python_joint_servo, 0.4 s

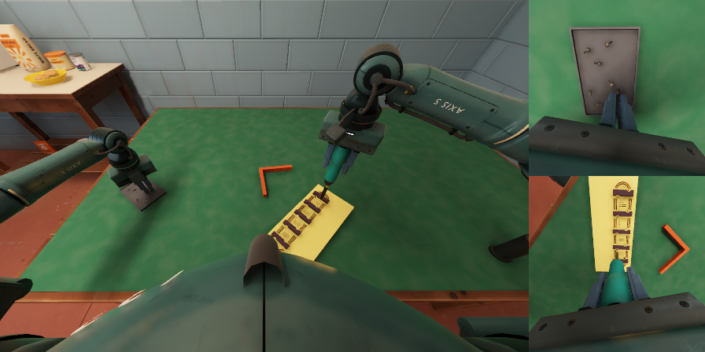R joints 85 45 -73 112 -89 103 -83, 417 -176 213, 1 1 -100, 51 86 1, 35. L joints 54 58 -61 80 -107 84 59, 490 407 25, 0 -1 -100, 65 -76 0, 6. Torso joints 349. Base. Head 0 48. Camera 108 0 516, 67 0 -74, 0 -100 0
right.servo_j([1.481, 0.792, -1.274, 1.960, -1.545, 1.805, -1.452])
right.gripper.move(0.035)
left.servo_j([0.950, 1.012, -1.073, 1.393, -1.866, 1.474, 1.027])
left.gripper.move(0.006)
torso.move(0.349)
base.move(0.000, 0.000, 0.000)
head.move(-0.001, 0.836)

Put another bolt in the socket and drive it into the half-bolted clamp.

right.servo_j([1.483, 0.792, -1.273, 1.959, -1.543, 1.807, -1.452])
right.gripper.move(0.001)
left.servo_j([0.938, 1.008, -1.078, 1.385, -1.871, 1.457, 1.007])
left.gripper.move(0.008)
head.move(-0.004, 0.835)
